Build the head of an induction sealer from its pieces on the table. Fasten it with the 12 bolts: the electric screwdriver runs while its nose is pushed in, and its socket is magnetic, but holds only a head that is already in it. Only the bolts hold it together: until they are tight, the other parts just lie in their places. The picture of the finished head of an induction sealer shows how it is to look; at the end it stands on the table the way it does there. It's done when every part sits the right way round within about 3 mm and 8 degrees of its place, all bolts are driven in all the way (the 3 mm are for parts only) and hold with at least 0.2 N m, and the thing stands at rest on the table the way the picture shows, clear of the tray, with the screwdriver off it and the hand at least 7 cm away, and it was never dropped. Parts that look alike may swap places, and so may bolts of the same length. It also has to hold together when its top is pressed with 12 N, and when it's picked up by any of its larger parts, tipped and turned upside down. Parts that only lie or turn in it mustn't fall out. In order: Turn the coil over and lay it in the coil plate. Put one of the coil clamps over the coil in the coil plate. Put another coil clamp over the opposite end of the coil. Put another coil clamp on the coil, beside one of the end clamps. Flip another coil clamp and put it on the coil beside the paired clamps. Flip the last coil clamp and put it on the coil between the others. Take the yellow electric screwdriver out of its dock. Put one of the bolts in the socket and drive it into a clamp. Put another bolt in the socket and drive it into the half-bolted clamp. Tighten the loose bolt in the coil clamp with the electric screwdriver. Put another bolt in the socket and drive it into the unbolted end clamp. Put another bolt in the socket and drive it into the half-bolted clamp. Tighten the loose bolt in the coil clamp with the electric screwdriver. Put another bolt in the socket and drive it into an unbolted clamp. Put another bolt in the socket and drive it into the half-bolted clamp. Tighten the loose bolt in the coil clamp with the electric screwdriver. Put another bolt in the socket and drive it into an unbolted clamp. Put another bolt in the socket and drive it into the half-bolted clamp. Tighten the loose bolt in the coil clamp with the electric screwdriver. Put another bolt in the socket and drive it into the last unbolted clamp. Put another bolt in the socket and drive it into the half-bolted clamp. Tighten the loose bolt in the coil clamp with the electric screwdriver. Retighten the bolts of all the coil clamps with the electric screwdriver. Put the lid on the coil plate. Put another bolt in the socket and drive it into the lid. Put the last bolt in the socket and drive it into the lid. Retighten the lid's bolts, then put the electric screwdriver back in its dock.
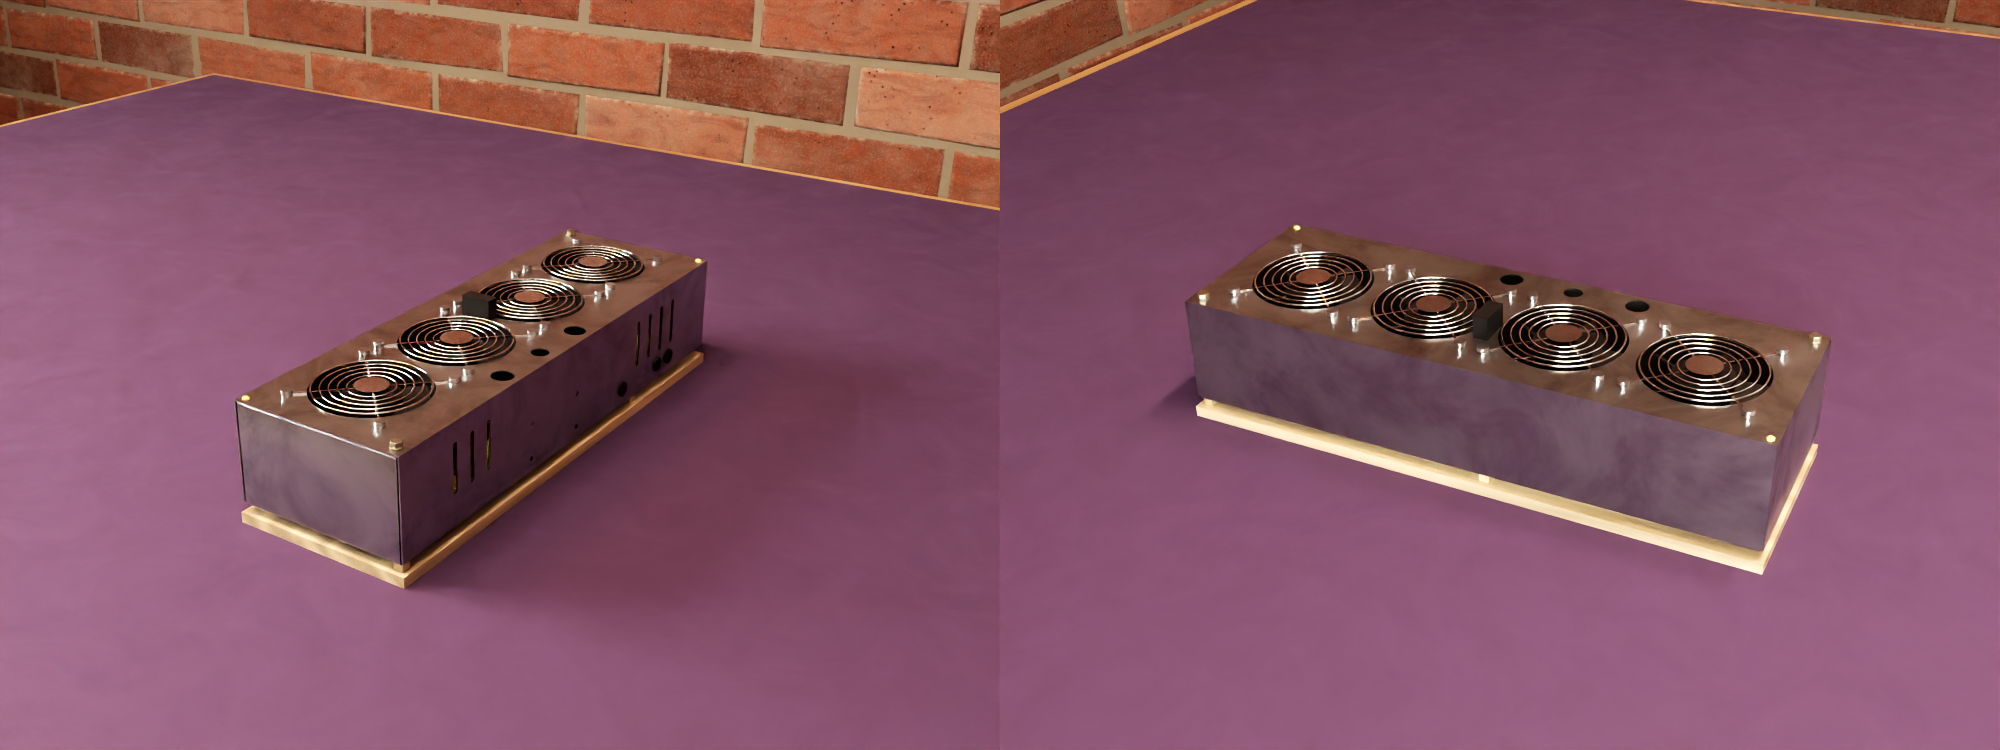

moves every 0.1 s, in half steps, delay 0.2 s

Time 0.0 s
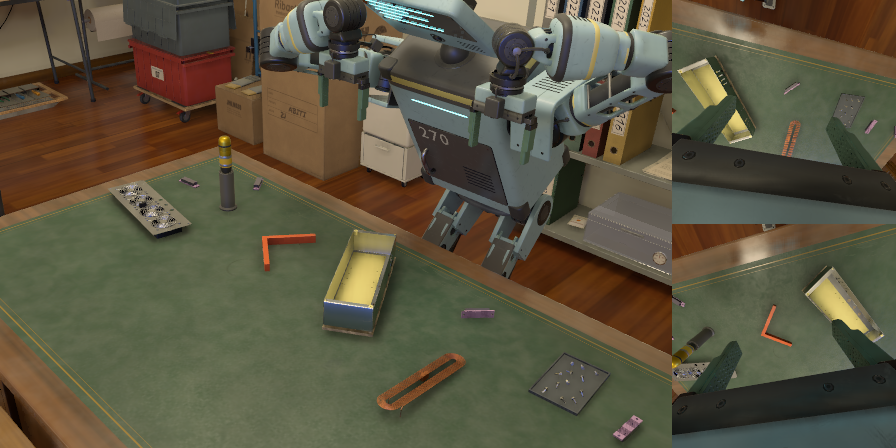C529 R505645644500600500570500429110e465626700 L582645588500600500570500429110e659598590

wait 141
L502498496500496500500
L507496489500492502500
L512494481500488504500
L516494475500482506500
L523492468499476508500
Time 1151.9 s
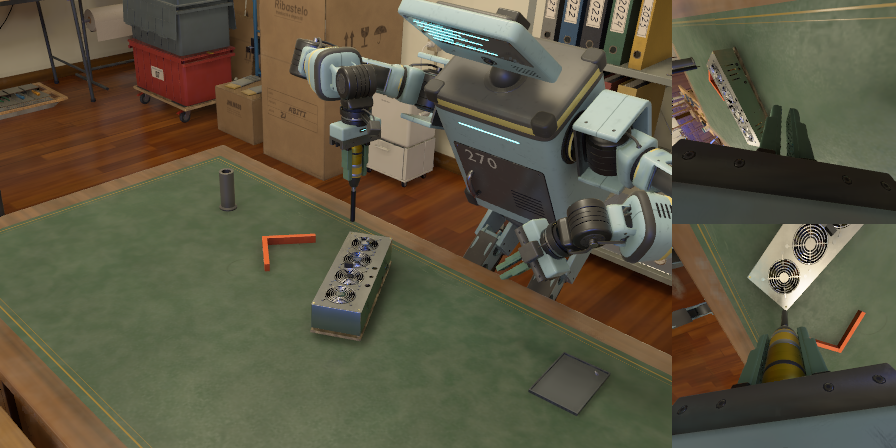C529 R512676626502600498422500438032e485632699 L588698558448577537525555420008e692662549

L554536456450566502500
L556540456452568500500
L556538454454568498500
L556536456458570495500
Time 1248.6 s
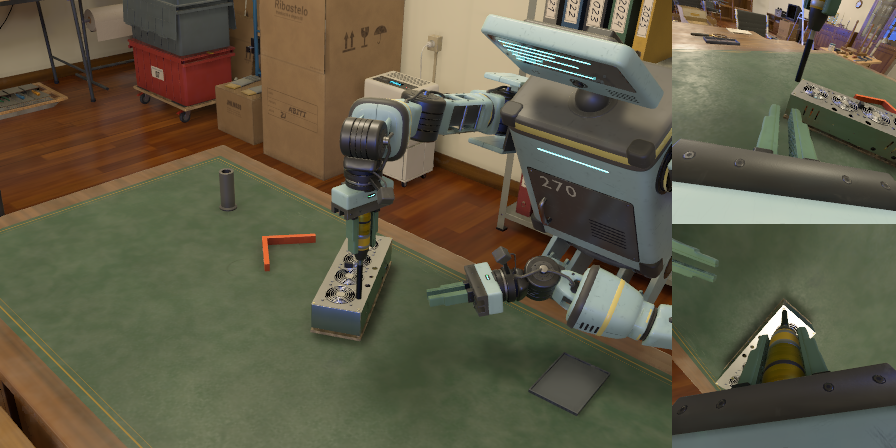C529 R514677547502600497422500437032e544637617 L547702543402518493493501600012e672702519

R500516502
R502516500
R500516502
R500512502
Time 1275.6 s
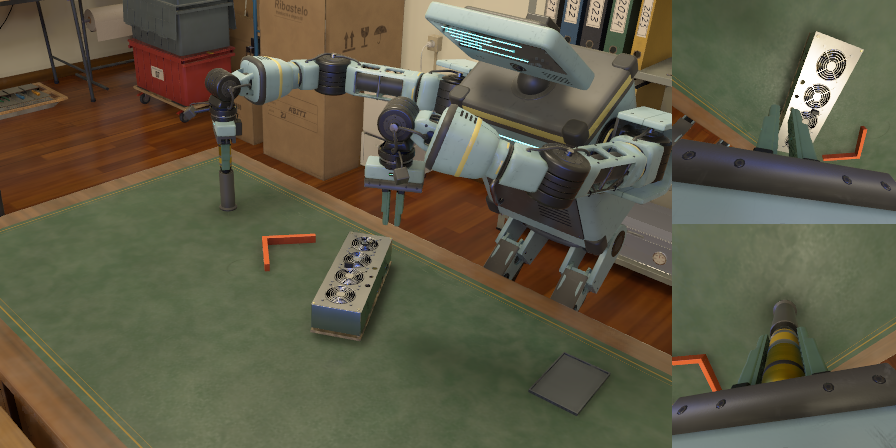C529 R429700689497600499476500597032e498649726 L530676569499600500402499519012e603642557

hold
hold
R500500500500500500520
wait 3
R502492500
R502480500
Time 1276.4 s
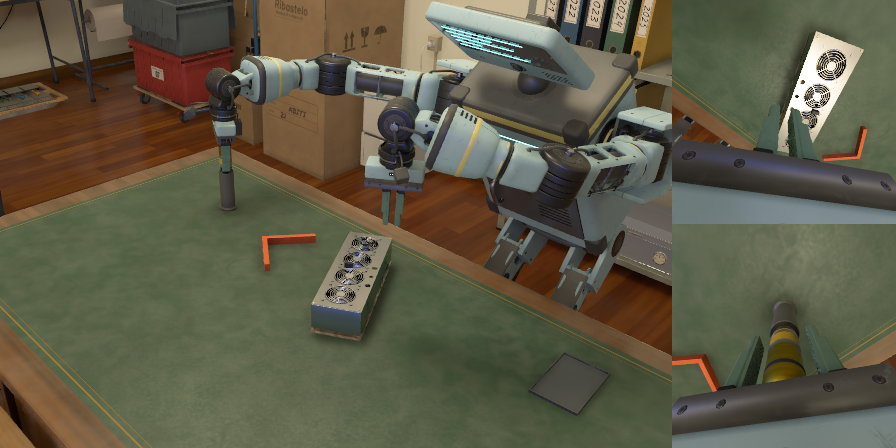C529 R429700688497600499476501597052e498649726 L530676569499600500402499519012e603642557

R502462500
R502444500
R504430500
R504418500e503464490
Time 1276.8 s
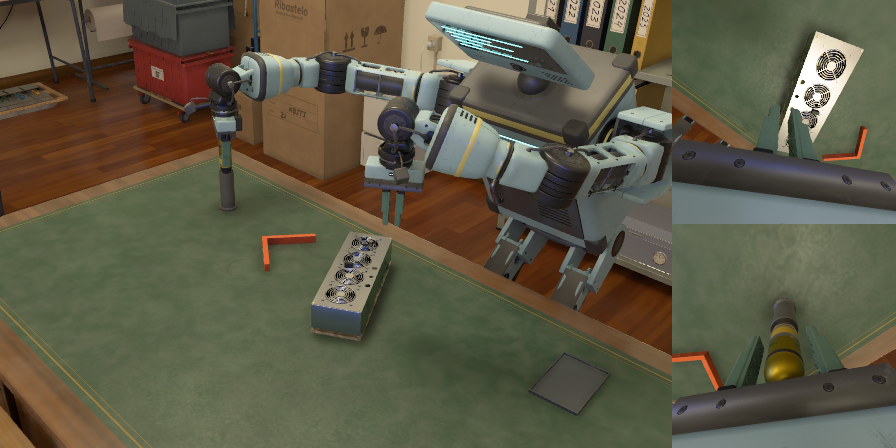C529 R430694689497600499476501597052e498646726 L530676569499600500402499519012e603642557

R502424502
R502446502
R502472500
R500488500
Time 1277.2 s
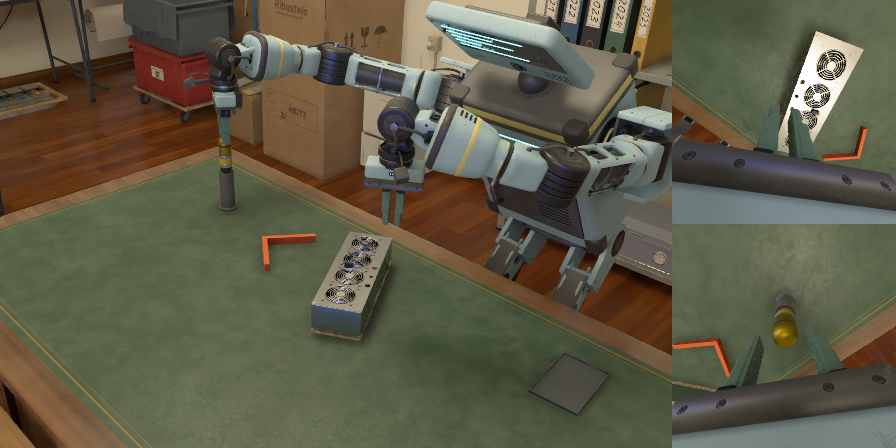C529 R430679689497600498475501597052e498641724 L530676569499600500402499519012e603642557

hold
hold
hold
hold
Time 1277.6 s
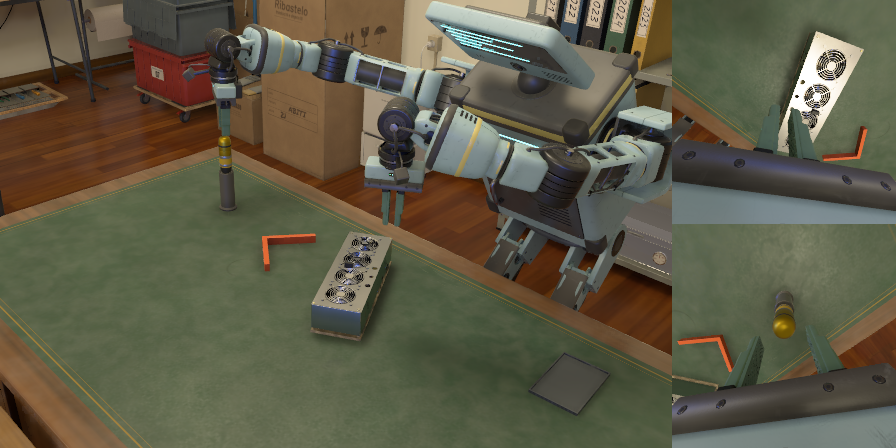C529 R430675689497600499476501597052e498640723 L530676569499600500402499519012e603642557

hold
hold
hold
hold
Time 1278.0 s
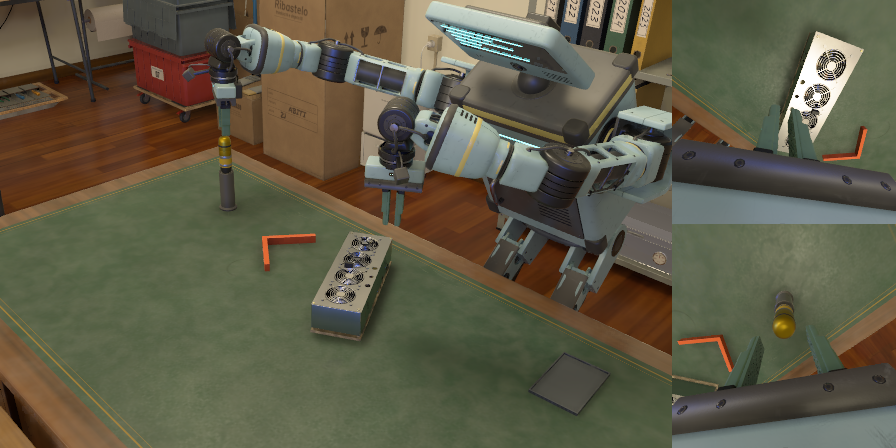C529 R430675689497600499476501597052e498640723 L530676569499600500402499519012e603642557

hold
hold
hold
hold
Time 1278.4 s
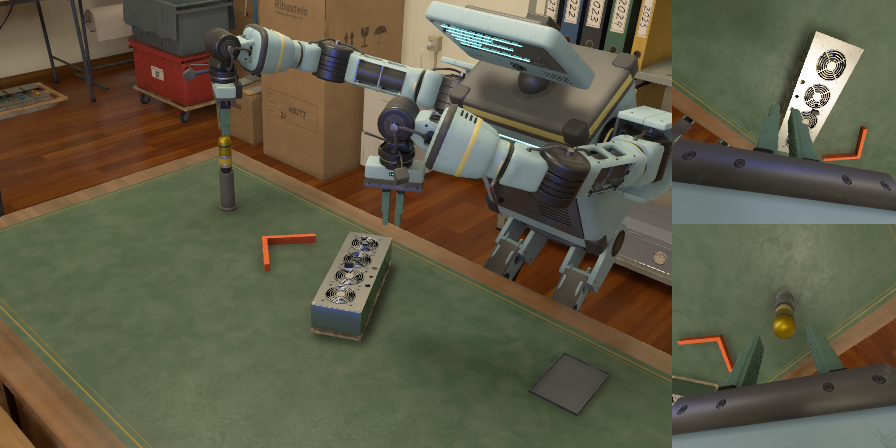C529 R430675689497600499476501597052e498640723 L530676569499600500402499519012e603642557

done
